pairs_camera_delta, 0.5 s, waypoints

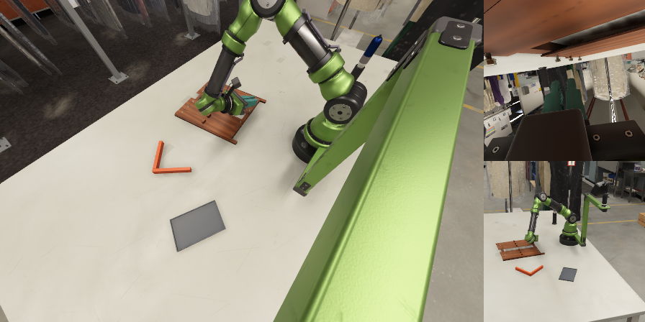R 44 -249 667, 75 -28 60, -58 -72 39, 10. Camera 528, 0 -48 -88

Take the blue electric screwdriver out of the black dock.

position x=+79 y=-67 z=-17 rotation rx=-6.9 ry=-4.8 rz=+17.3 grip=+38
